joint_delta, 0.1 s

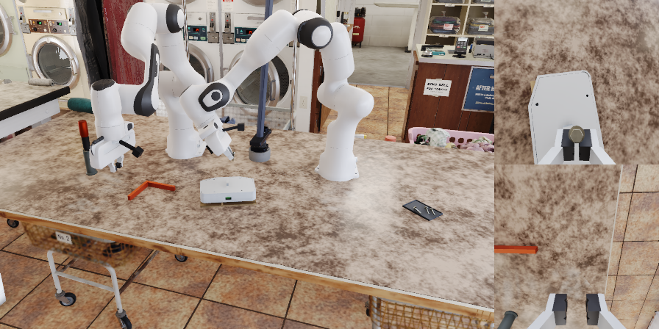R joints 1 12 3 124 -1 44 -84, 620 -321 202, 0 0 -100, 100 -2 0, 17. L joints 40 19 18 117 -25 78 -182, 376 -2 176, 2 59 -80, 96 22 19, 4. Camera 1658 477 808, -85 -28 -44, -31 95 0

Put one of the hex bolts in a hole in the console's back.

L530584524407471554423496
